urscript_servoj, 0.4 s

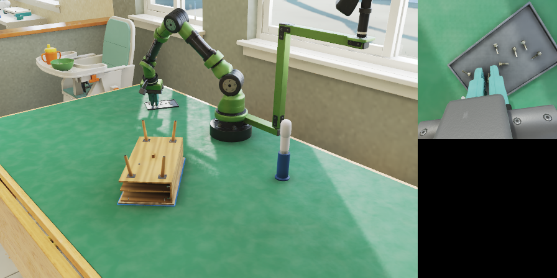R joints 54 40 -27 104 -11 35 58, 55 -459 19, -26 -22 -94, -64 76 0, 11. Camera 1105 1139 717, -59 -68 -42, -76 66 0
servoj([0.9375, 0.6964, -0.4766, 1.8206, -0.1910, 0.6186, 1.0163])
rq_move(226)

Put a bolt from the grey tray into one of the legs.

servoj([0.9367, 0.6941, -0.4776, 1.8204, -0.1922, 0.6215, 1.0150])
rq_move(255)
